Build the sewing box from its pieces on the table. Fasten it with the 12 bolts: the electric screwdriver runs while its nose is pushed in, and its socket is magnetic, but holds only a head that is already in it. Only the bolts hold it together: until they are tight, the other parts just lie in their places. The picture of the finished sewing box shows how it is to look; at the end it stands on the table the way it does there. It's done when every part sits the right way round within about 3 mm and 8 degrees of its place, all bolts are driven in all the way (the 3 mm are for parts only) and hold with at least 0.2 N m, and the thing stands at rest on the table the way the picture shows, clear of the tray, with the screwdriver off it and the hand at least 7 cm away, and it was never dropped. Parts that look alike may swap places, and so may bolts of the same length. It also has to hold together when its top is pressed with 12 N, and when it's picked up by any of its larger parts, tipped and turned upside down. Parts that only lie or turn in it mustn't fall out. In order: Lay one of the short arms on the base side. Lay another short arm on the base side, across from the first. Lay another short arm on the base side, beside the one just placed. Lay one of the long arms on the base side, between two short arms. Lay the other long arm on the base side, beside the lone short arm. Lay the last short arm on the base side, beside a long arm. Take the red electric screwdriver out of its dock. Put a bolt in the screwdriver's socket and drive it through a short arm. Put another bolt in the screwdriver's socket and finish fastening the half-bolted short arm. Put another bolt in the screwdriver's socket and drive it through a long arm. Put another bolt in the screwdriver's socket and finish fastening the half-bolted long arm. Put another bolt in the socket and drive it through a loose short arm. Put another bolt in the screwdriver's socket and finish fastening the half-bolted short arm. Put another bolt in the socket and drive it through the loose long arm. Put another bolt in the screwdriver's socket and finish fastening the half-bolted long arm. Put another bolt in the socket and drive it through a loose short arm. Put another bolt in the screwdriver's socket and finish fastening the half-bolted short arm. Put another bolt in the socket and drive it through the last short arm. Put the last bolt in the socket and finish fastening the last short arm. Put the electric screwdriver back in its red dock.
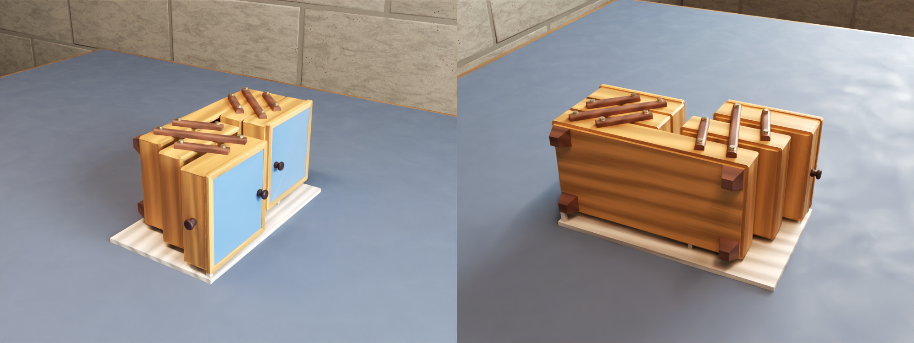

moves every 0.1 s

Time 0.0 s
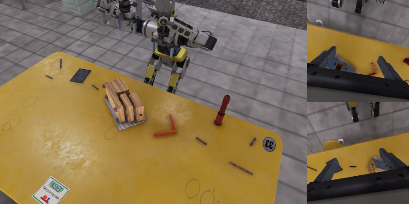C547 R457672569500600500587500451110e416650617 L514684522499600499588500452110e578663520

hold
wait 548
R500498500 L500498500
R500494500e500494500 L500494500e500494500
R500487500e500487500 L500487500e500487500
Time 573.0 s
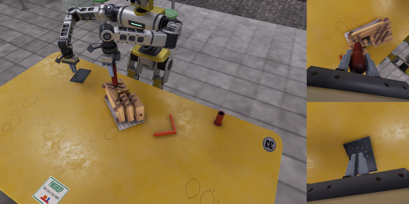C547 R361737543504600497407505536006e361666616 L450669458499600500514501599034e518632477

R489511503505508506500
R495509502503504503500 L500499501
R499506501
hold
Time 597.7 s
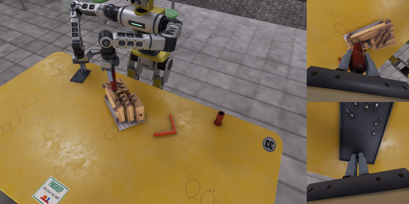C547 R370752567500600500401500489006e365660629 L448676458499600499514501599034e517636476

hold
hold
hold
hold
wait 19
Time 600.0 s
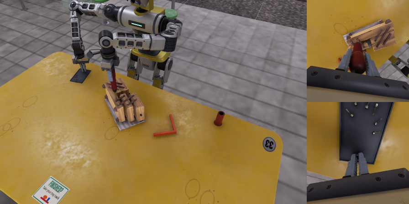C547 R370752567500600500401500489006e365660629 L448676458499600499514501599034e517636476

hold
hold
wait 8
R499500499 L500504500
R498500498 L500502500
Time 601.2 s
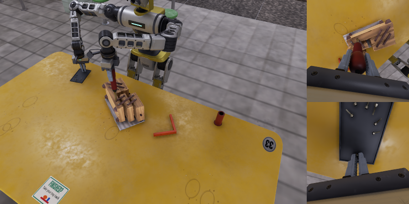C547 R369752567500600500401500489006e365660629 L448676458499600499514501599034e517636476

R498500496 L499499500
R498500495 L499496500e499495502
R498500495 L499493500
R498500497 L499487503
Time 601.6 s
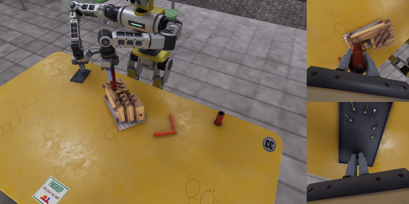C547 R369752565500600500401500489006e364661628 L447674458499600500514500599034e516634476

L499480507
R499501500 L497481513
L494484522
R500501500500500500505 L490487532
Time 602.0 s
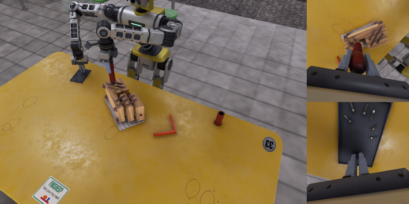C547 R368752565500600500401500489006e364661627 L445667465499600500514500599034e515631478

L487488539
L486490542
R500500501 L485491542
R500500502 L484492543
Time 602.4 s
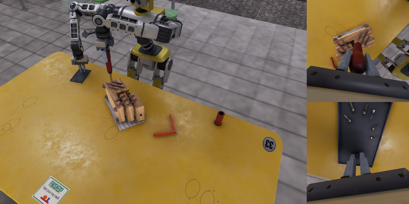C547 R368752565500600500401500489011e364661627 L439663483499600500514501599034e511627480

R500500504 L484492543
R500501505 L484491544
R500501505 L484491544
R500501504 L484492545
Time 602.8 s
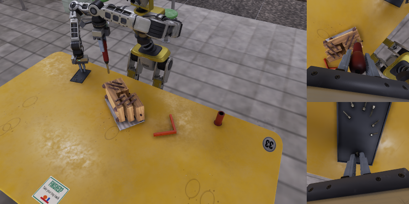C547 R368752566500600500401500489011e364660628 L432660502499600500514501599034e502623485

L485492544
R500502501 L485491543
L485490543
R500502500500500500488 L486492540
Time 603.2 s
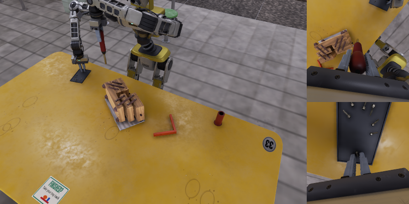C547 R368752567500600500401500489007e364660629 L426656520499600500514501599034e493619493

L488496532
L492499522
L495501512
L498501505
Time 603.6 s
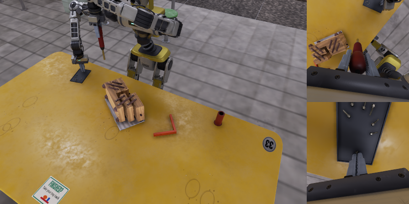C547 R368752567500600500401500489002e364660629 L423656529498600500514501599034e487618499

hold
hold
hold
hold
R500502500
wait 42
R500501500
R500499500
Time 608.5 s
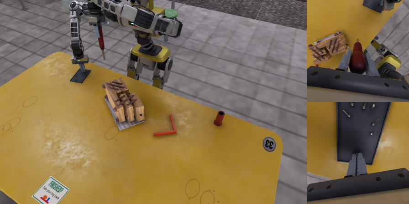C547 R368752567500600500401500489002e365660629 L423657529498600500514500599034e487618499

R500494500
R502487499500500499500
R504481497499499498500
R509479493496495494500
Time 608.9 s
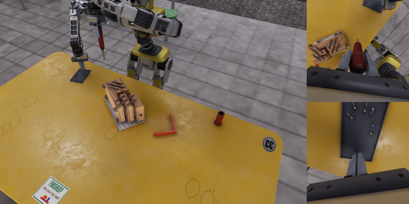C547 R369746566502600499401502487002e365658630 L423657529498600500514500599034e487618499

R517479487493491489500
R525481482489488485500
R530483479486486482500
R533484477484485481500
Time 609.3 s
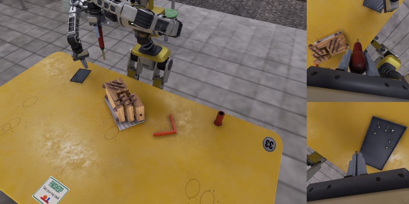C547 R380738558526595484408520467002e366655632 L423657529498600500514500599034e487618499

R534484477483484480500
R534483477482485481500
R534482477481486482500
R534482477479487482500
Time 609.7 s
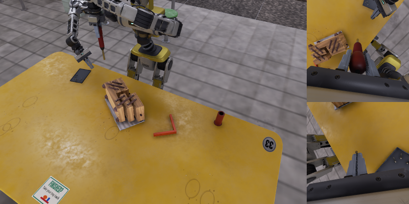C547 R395731548555578470425531442002e365657631 L423657529498600500514500599034e487618499

R534482477478487483500
R534481477477488484500
R533480478476490484500
R532480478475492484500e496513486
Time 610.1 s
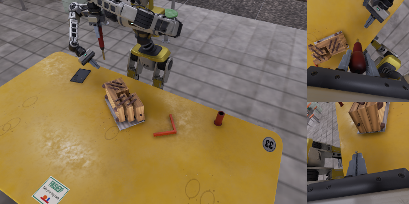C547 R409723539577549458443523421002e364662626 L423657529498600500514500599034e487618499

R531480479475493485500
R528481480476495487500
R526482482478496488500 L500500500
R519486486483497490500
